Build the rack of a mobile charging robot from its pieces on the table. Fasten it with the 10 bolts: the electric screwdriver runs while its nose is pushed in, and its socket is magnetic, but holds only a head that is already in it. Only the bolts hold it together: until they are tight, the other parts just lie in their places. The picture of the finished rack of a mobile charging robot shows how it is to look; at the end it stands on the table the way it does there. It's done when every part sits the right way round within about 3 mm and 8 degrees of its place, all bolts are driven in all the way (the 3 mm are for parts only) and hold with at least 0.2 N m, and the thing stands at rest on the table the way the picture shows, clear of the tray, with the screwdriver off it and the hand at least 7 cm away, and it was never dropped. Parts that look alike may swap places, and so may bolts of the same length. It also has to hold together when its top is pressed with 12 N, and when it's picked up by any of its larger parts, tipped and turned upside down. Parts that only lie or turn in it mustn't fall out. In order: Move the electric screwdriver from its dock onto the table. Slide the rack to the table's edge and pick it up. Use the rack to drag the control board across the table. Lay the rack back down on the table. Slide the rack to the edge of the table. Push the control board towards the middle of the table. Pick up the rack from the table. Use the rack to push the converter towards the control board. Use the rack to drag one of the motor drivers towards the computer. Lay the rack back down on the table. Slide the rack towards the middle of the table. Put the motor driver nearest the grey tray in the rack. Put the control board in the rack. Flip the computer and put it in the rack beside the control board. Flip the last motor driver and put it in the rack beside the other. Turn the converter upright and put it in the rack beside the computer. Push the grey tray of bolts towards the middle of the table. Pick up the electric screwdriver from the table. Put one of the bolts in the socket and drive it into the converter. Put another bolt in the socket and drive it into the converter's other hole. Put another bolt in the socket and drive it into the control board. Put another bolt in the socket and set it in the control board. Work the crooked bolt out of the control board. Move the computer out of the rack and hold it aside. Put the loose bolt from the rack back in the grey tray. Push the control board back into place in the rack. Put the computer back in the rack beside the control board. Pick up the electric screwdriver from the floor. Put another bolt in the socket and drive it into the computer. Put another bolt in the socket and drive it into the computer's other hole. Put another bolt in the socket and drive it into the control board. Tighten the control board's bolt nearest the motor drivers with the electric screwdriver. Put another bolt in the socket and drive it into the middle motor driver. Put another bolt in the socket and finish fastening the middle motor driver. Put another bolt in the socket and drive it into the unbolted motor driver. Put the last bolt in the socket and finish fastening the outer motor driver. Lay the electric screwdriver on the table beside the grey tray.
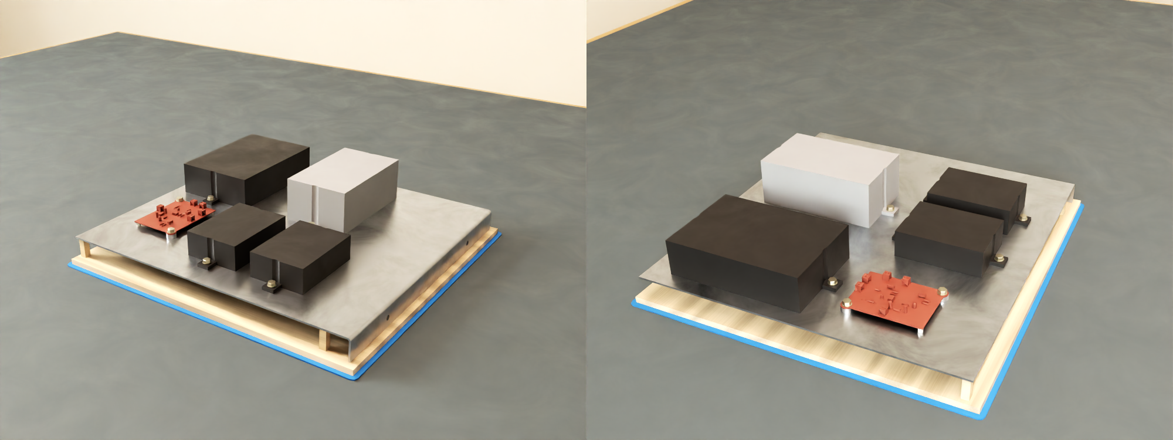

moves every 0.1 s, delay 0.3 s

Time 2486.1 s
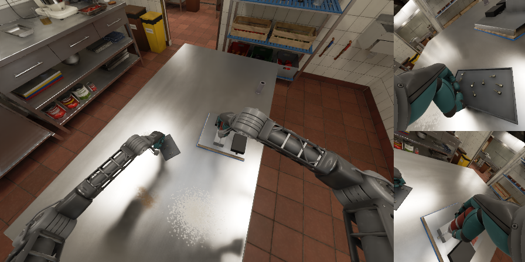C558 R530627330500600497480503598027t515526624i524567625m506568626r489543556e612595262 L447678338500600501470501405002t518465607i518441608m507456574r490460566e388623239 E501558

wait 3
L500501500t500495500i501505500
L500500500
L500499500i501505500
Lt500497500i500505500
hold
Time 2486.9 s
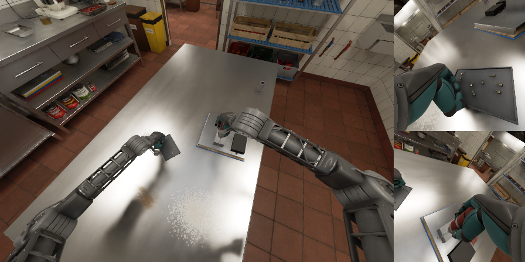C558 R530627330500600497480503598027t515526624i524567625m506568626r489543556e612595262 L447678338500600502470502405000t518463606i519443608m507456575r490460566e388623239 E501558

Lt500499500i500501500
Lt500499498i500502498m500500499
Lt500497497i501504497m500500497r500500497
hold
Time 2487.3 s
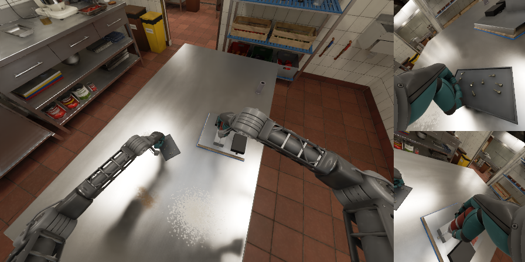C558 R530627330500600497480503598027t515526624i524567625m506568626r489543556e612595262 L447678338500600502470502405000t518460607i519447609m507456575r490460566e388623239 E501558

Lt501495497i501505497m500500497r500500497
Li501506497m500500497r500500497
Lt501494497m500500497
Lm500500497r500500497
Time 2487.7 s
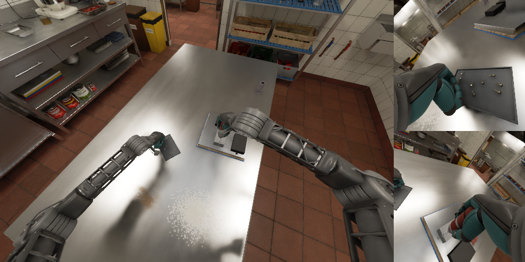C558 R530627330500600497480503598027t515526624i524567625m506568626r489543556e612595262 L447678338500600502470502405000t518460606i519447608m507456572r490460563e388623239 E501558

Lm500500497r500499497
Lm500500497
L500500500m500500497r500499497
Lm500500497
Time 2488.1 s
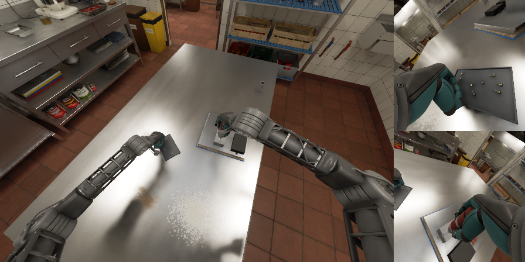C558 R530627330500600497480503598027t515526624i524567625m506568626r489543556e612595262 L447678338500600502470502405000t518460606i519448608m507456568r490459560e388623239 E501558

L500498500t500495498i501505497m500500497r500499498
L500495500t500496498i501504498m500499498
L500492501i501503498m500499500r500499500
L500489501t500497498m499500502r500500501
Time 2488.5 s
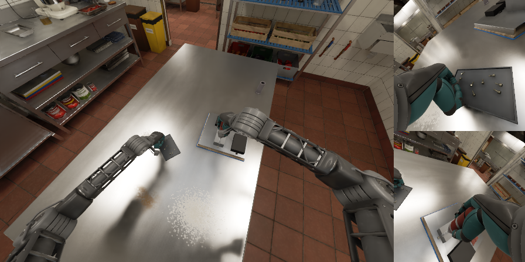C558 R530627330500600497480503598027t515526624i524567625m506568626r489543556e612595262 L447678338500600502470502405000t518460606i519448608m507456564r490458557e388623239 E501558

L500491501t500498499r500500502
L500495500i500502498m500501502r500501502
Lm500501502r500501502
Li500502499m500500502r500501502
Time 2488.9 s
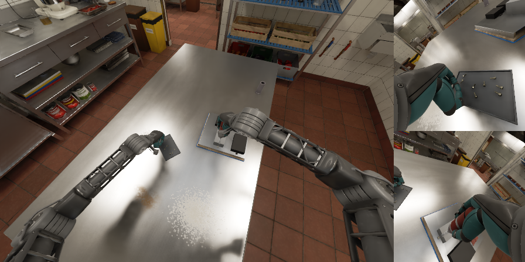C558 R530627330500600497480503598027t515526624i524567625m506568626r489543556e612595262 L447674338500600502470502405000t518460606i520448608m506455564r490457557e388622239 E501558

Lm500500502
Lm500500502r500500502
hold
hold
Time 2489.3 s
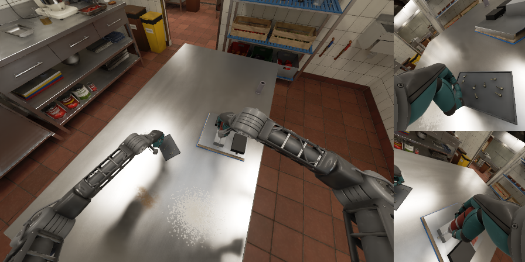C558 R530627330500600497480503598027t515526624i524567625m506568626r489543556e612595262 L447674338500600502470502405000t517460606i519447608m506456567r490459559e387622239 E501558

Lm500500501
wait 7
L501500496500505500500
L502500490501510500500
L502501485501515501500
L503501482501518501500t501499499
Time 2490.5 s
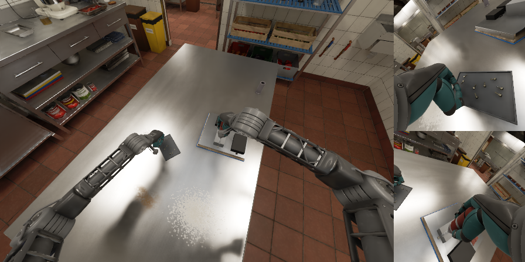C558 R530627330500600497480503598027t515526624i524567625m506568626r489543556e612595262 L447674338500600502470502405000t517460606i519447608m506456569r490458561e387622239 E501558

L504500481501520501500
L505500480500520501500
L505500480500520501500t500498499
L505499480500519501500
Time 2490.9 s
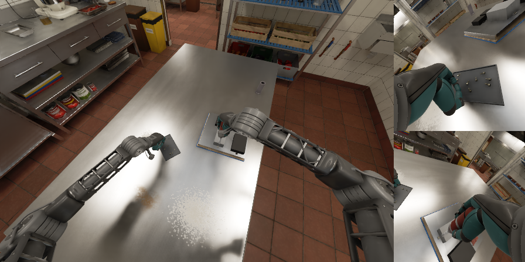C558 R530627330500600497480503598027t515526624i524567625m506568626r489543556e612595262 L448674332500600503452502412000t517460606i519448608m506456569r490458561e383619237 E501558

R498496500497499503500 L504500480501519501500
R495494499494498506500 L505500480501520500500
R492497498491498510500 L504500481501520500500
R489503497489497512500 L504500481501520500500
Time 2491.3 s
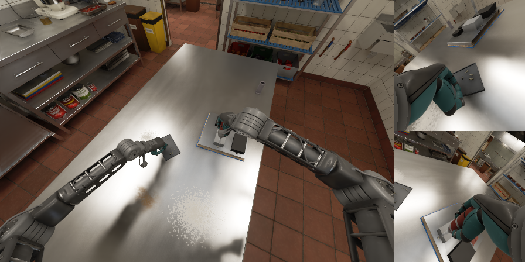C558 R530627330500600497480503598027t515526624i524567625m506568626r489543556e612595262 L450674324499600504430502429000t518461606i519448608m506456569r490458561e378614235 E501558

R487508495488497514500 L504500480501520501500
R485512494488496514500e498508498 L504500480501520501500
R484515494488497515500 L504500480501520501500
R483517495488497514500 L505500479500520500500
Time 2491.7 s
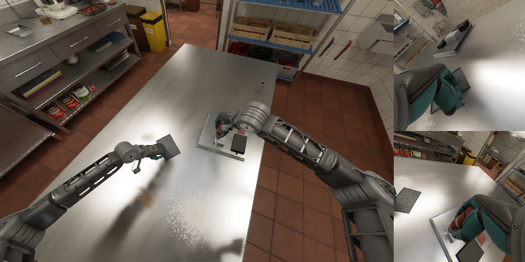C558 R526626329488598486476511597027t515526624i524567625m506568626r489543556e612596262 L451674316499600506412503452000t518461606i519448608m506456569r490458561e375611234 E501558

R482518494488497514500 L505500479501520500500
R482519494488496514500 L504500480501519500500
R482519493487496515500 L503500480501519500500
R481519492487497515500 L504500480501520500500
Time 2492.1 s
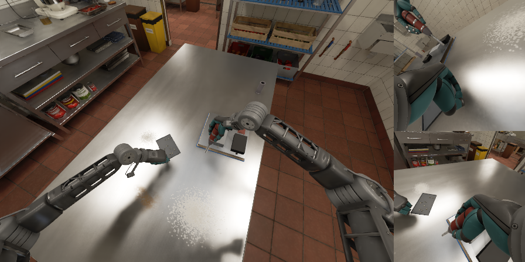C558 R519632326470590468468522592027t515526624i524567625m506568626r489543556e610600261 L453674307500600508402502479000t518461606i519448608m506456569r490458561e374609233 E501558

R479517492488497514500 L504500479501520500500
R478516492488497514500 L505500479501520500500
R477516491488497514500 L504500480501520500500
R476518490488497514500 L504500480501520499500
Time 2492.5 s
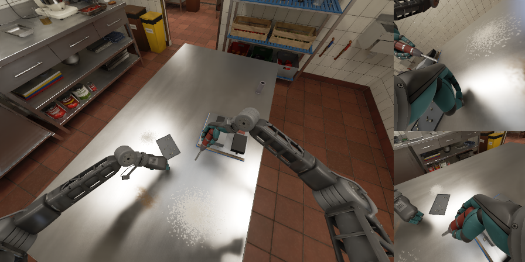C558 R511640322455574451458531585027t515526624i524567625m506568626r489543556e606608260 L455674299503599510400502506000t518461606i519448608m506456569r490458561e373609232 E501558

R475518489488496514500 L504500480501519499500
R474519489488496514500 L505500479501519500500
R474522489489497513500 L504500480501519500500
R476526488491498510500 L504501482501519500500
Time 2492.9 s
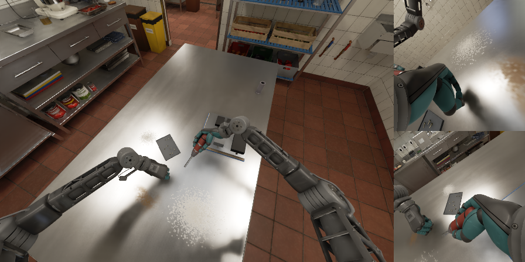C558 R501646318445555437447536577027t515526624i524567625m506568626r489543556e598616259 L457674290506599511406502535000t518461606i519448608m506456569r490458561e374609233 E501558

R479527487494499506500 L503503486500515499500
R483526487497499503500 L502505490500510500500
R487521488 L501508495500505500500
R488515488 L501510498
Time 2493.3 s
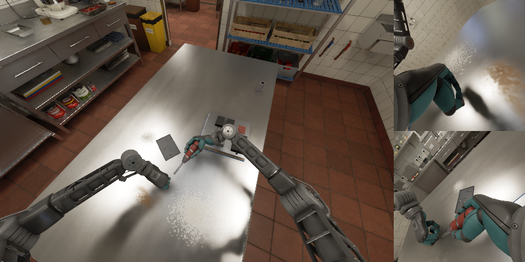C558 R490655312440533427437537569027t514526624i524567625m506568626r489543556e587624257 L459674282510599511419502559000t518461606i519448608m506456569r490458561e374610234 E501558

R492508492e500502497 L500508499
R497503497
L500500501
hold
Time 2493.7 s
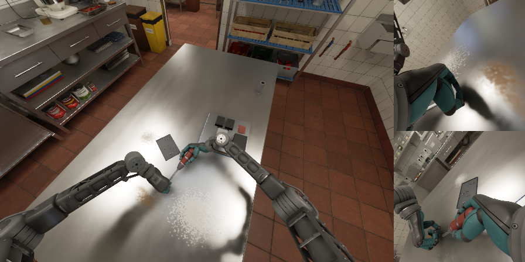C558 R484663307440530426436537567027t514526624i524567625m506568626r489543556e582628254 L460677279511599510425502566000t518461606i519448608m506456569r490458561e376611234 E501558

hold
hold
hold
hold
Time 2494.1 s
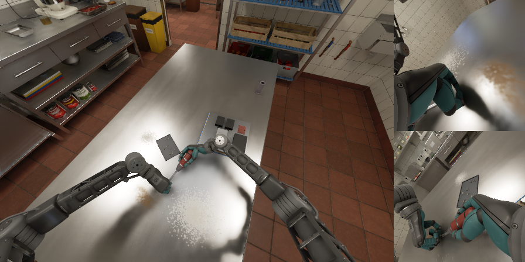C558 R483664306440530426436537567027t514526624i524567625m506568626r489543556e582628254 L459678279511599510425502566000t518461606i519448608m506456569r490458561e376612234 E501558

hold
hold
Rt505531489
hold
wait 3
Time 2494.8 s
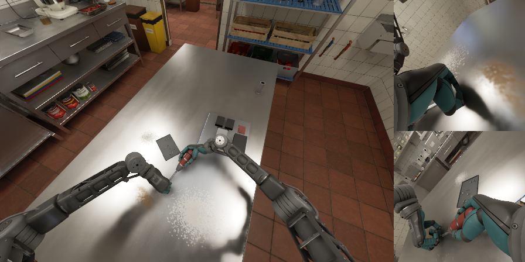C558 R483664306440530426436537567027t514526624i524567625m506568626r489543556e582628254 L459678279511599510425502566000t518461606i519448608m506456569r490458561e376612234 E501558

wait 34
R498500499
R495501497
R493502495
R493503495
R494502496
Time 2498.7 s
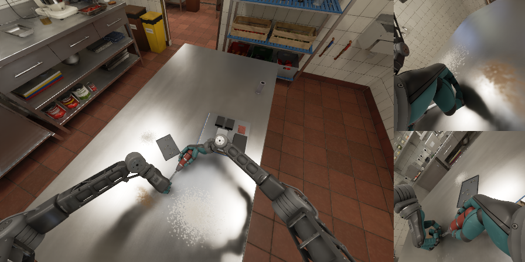C558 R483665306440530426436537567027t515526624i524567625m506568626r489543556e582628254 L459678279511599510425502566000t518461606i519448608m506456569r490458561e376612234 E501558

hold
hold
L500499500
hold
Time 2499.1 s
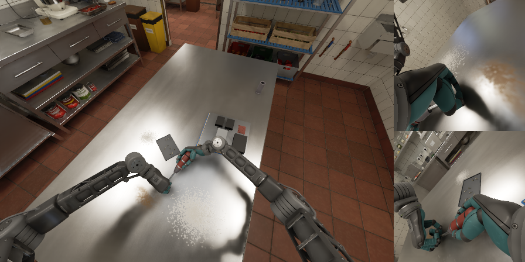C558 R480666304440530426436537567027t515526624i524567625m506568626r489543556e581629254 L459678279511599510425502566000t518461606i519448608m506456569r490458561e376612234 E501558

hold
L500501501
hold
Lt500496499i501504498
L500499500t500494497i501506496m500499498r500500498
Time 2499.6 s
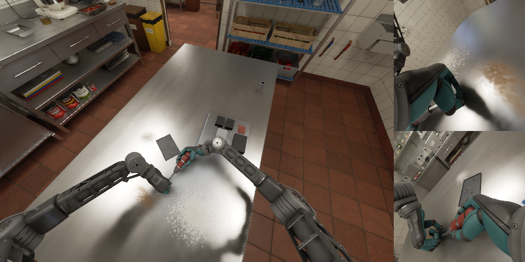C558 R480666304440530426436537567027t515526624i524567625m506568626r489543556e581629254 L459678279511599510425502566000t518461606i519448608m506456569r490458561e376612234 E501558

Lm500500497r500499497
Lm500500497
Lt501494497m500500497r500499497
L500501500
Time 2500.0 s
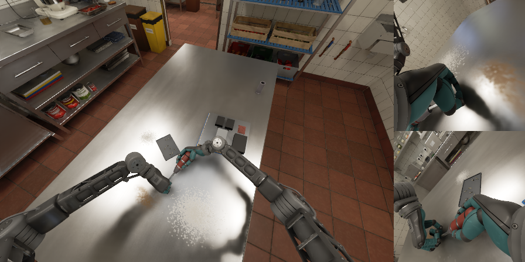C558 R480666304440530426436537567027t515526624i524567625m506568626r489543556e581629254 L460678279511599510425502566000t518460606i519448608m506456568r490458561e376612234 E501558

Lm500499498
L500500500
Rt505531488 Lm500499499e499497503
hold
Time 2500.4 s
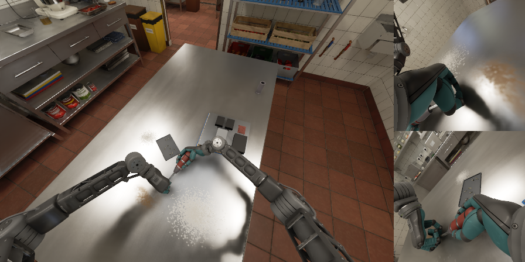C558 R480666304440530426436537567027t515526624i524567625m506568626r489543556e581629254 L459678279511599510425502566000t518460606i519448608m507456564r490457557e376612234 E501558

R500499500
R499499498i498484495
R499500497
R498500497
